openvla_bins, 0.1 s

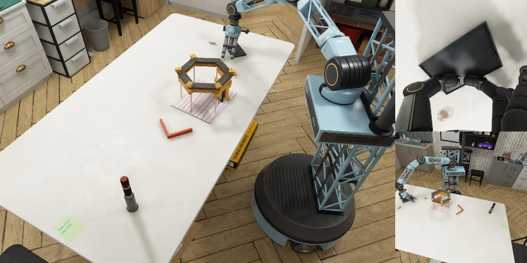R 225 -552 2074, -2 71 71, -28 67 -68, 9, tips 0 -17 157, 30 124 157, 0 15 160, -30 119 162. Base. Camera 1154, 0 -68 -73

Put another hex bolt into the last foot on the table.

128 128 128 128 128 128 7 128 130 128 128 128 128 128 126 128 128 128 128 128 128 128
